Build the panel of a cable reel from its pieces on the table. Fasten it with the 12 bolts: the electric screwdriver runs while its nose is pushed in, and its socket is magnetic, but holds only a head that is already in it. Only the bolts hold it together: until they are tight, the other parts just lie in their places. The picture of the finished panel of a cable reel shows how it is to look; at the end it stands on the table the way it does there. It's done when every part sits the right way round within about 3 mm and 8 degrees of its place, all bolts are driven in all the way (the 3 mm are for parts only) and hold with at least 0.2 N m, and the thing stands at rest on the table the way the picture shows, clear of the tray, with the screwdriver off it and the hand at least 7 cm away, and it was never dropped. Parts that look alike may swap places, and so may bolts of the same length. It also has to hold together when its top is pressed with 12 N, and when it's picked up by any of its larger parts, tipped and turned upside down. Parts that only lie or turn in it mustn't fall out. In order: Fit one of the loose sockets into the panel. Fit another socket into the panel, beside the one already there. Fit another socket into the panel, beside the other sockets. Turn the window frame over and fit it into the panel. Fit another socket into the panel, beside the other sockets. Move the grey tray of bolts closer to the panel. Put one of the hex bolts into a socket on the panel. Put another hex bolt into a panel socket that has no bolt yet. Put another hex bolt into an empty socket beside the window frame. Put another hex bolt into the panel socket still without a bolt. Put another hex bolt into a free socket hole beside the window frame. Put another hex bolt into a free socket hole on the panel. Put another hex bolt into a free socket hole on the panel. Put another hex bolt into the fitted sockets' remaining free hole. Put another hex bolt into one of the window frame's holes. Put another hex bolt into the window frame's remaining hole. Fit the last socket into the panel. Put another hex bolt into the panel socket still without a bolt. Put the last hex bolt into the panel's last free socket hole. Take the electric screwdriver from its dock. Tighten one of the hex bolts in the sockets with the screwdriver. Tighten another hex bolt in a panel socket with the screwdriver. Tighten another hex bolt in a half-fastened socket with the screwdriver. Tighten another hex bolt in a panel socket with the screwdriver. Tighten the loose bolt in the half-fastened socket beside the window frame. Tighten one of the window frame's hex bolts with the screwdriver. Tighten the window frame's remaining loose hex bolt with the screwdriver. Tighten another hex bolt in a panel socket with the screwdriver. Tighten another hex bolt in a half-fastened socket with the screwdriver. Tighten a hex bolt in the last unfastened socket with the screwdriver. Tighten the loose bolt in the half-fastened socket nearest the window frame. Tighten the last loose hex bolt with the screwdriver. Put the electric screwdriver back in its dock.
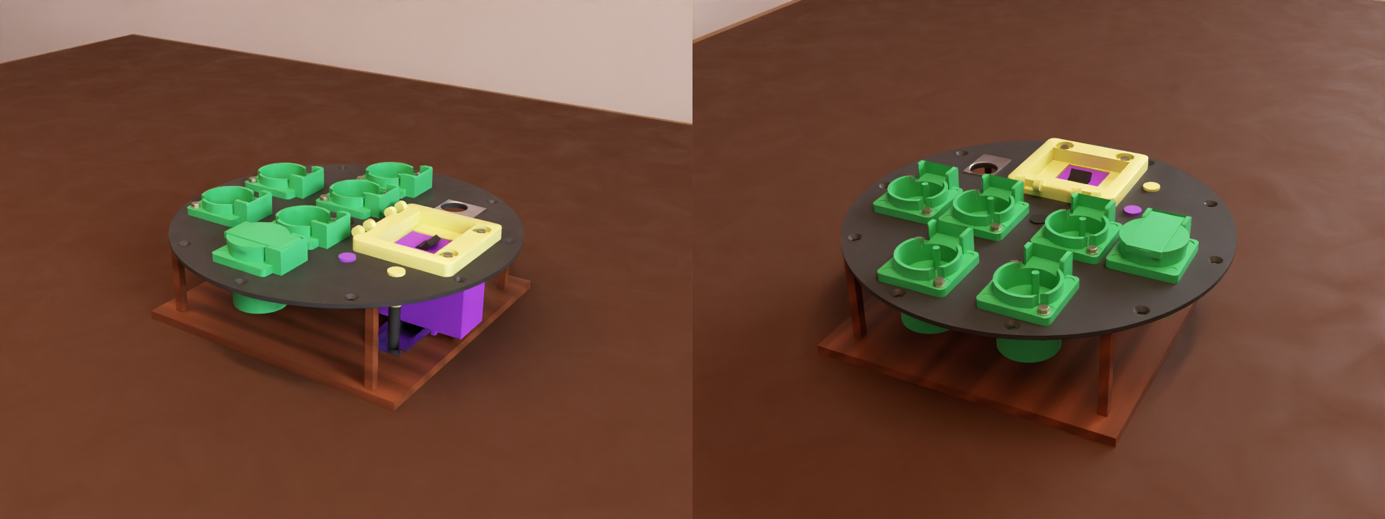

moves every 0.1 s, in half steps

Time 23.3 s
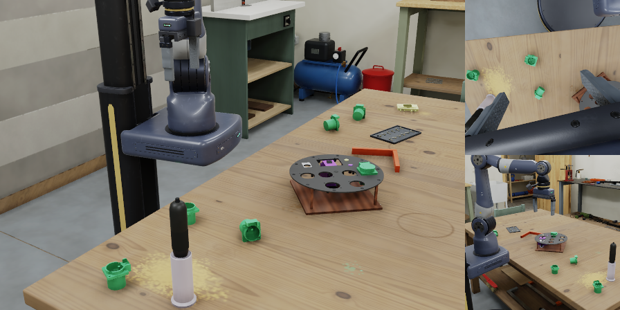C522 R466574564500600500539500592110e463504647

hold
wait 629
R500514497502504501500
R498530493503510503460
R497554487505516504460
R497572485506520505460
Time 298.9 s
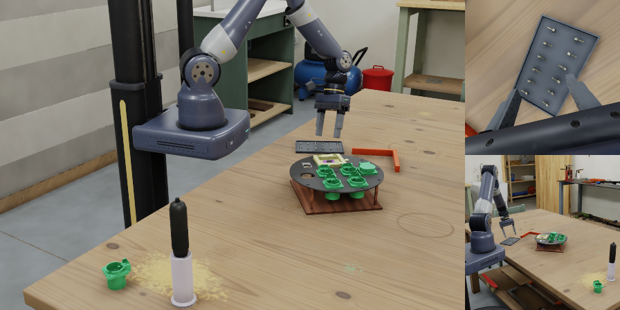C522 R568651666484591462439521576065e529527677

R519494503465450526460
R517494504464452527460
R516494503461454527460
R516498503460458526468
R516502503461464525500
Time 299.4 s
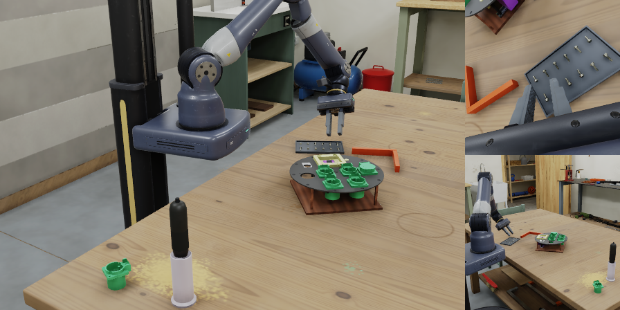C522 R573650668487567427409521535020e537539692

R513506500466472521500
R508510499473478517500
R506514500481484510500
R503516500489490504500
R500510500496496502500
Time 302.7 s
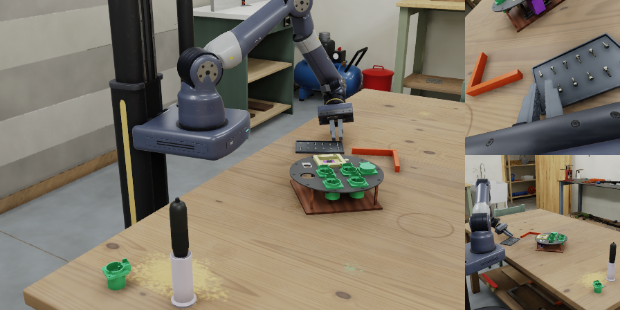C522 R575655668493550414402515516010e542552701

R498508499
R500508500
R500508500
hold
R498502499
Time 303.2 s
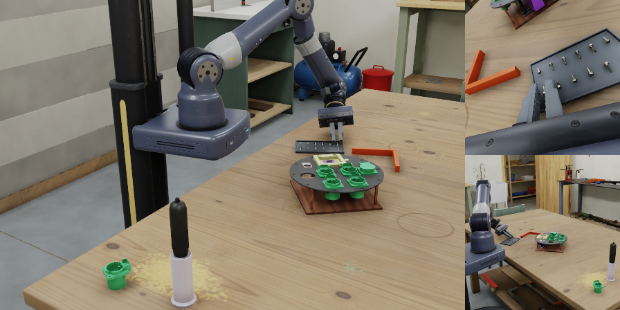C522 R576657668493550414402515516010e542553701

hold
hold
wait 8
R498500499498500499497
R497500497498500499497
hold
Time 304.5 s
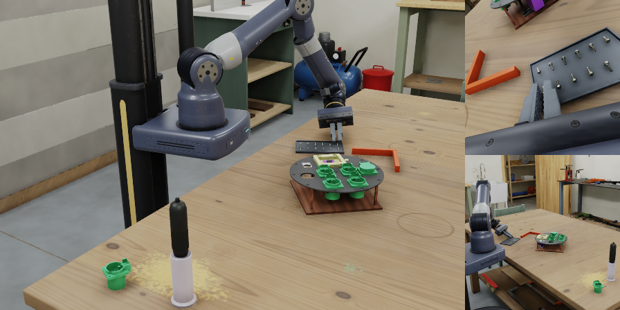C522 R575657668493549413402515516007e543554701

R497498500500500500497
hold
hold
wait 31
R500494497
R498476496501500498500
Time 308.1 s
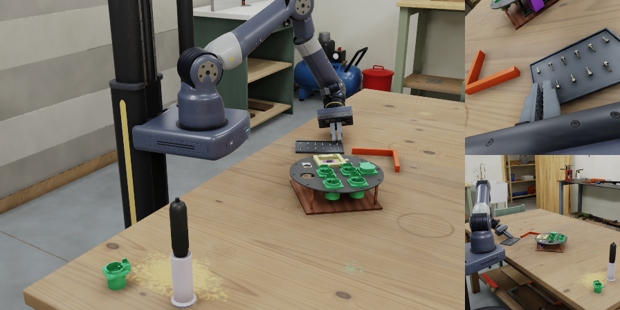C522 R575657668493549413402515516006e542554701

R496456489504500495500
R495442472509504489500
R493438450514508480500
R490446428520510473500
R487462416524514468500
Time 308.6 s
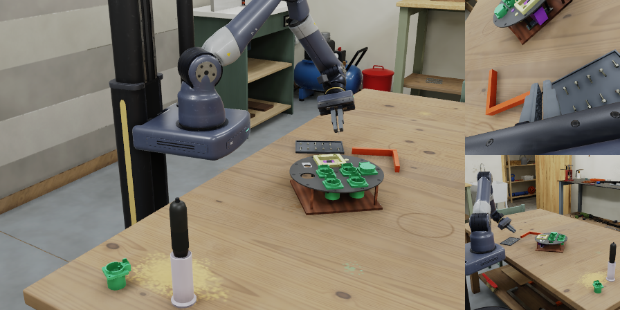C522 R574643658497559419406526523006e535536690

R487476410527516468500
R487484410527516468500
R486486407527518468500
R487488410529520469500
R487488410530520470500
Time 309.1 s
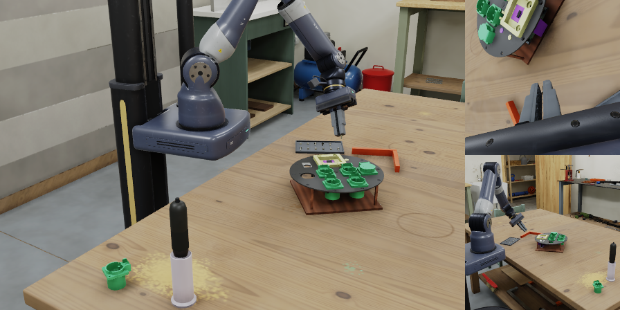C522 R571639633506578437423543547006e523521668

R486488407530522470500
R488488409530522473500
R486486407532522475500
R488488406532524475500
R488490409532524477500
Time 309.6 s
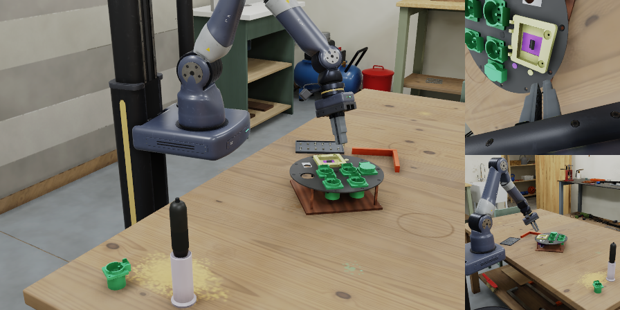C522 R567636608516591461447542574006e511515650

R488490414531524479500
R487488416531524482500
R487490413533524483500
R488492414533524483500
R488496412534524484500
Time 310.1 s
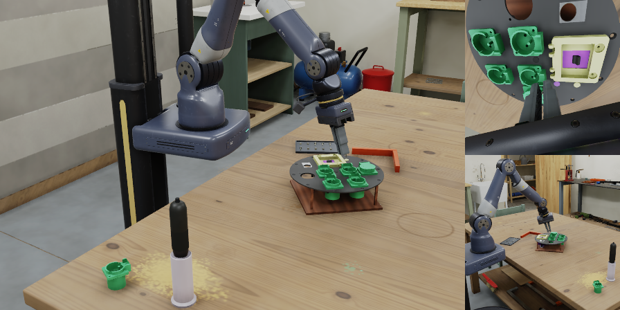C522 R564634584526595485473522594006e505517633

R490500419533522486500
R491506433527518489500
R494512448522514492500
R497518469514510496500
R497518485507506498500
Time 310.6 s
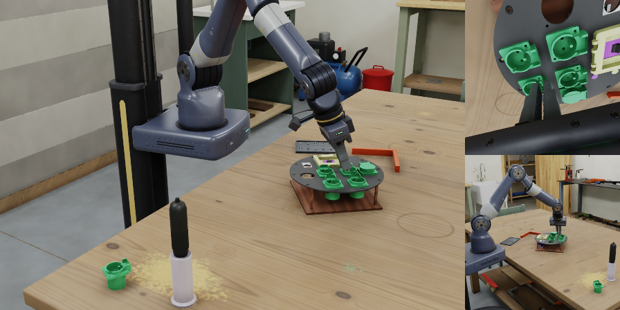C522 R563636568533594503489501599006e505526618

R498510496
hold
hold
hold
hold
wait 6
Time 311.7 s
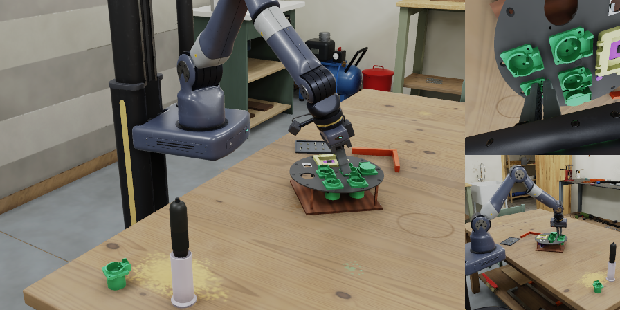C522 R563638567534594503490500600006e505527617

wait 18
R498500499500498500500
R498504499500496500500
R498508499
R500508500
R499508502
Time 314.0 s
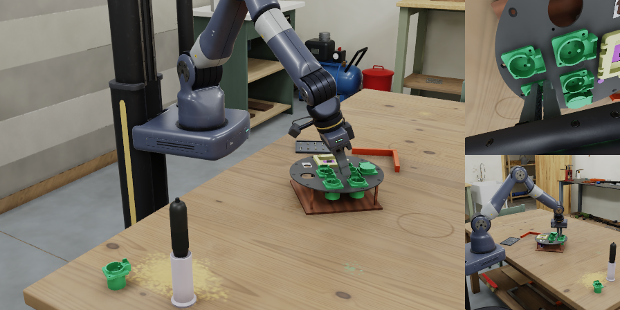C522 R563639567534594504488500599006e506528616

R499508502
R499506502
hold
R499502502
hold
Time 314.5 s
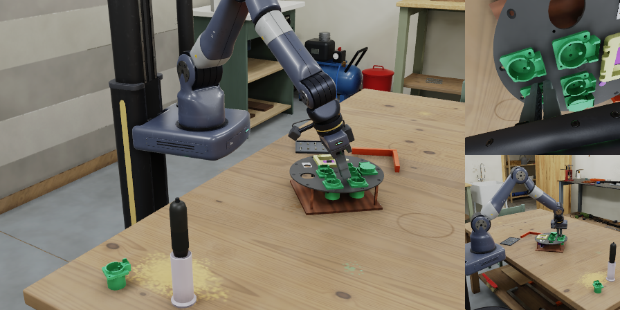C522 R563641567534594504488500599006e506528615

hold
R499502502
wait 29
R500500500
R500498500
R500496500
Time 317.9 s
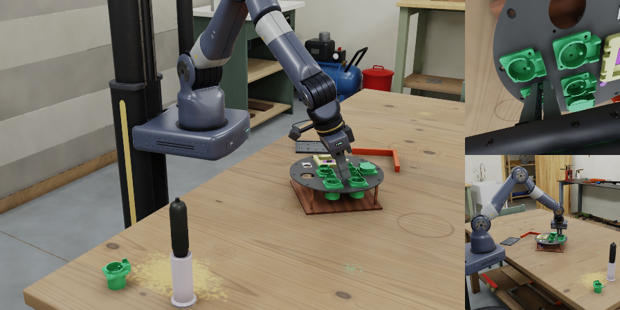C522 R563641567534594504488500599006e506529615

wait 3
R499500502
R499502502
hold
hold
R499500502
